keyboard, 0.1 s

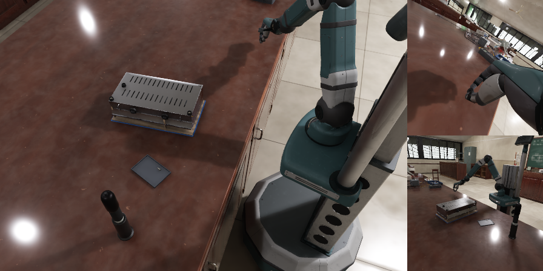R 257 901 1308, -22 95 21, 0 -22 98, 5, tips 16 31 124, 16 58 125, 7 44 67. Base. Camera 944, -1 78 63, 100 1 0

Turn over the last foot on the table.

> r1 q3 l3 x5
